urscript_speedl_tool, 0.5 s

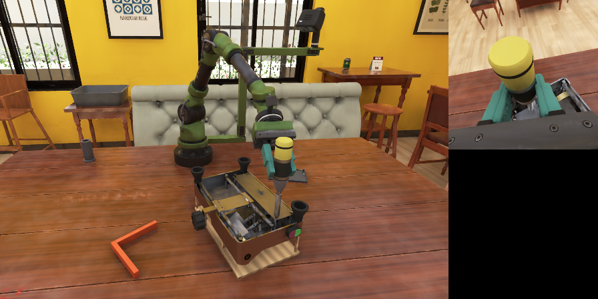R 132 292 532, 11 55 -83, -99 1 -12, 37. Camera 535, 0 42 91, 100 -1 0

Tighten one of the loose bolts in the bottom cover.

speedl(in_tool([-0.002, 0.002, 0.000, 0.00, 0.00, 0.00]), a=5)
rq_move(180)
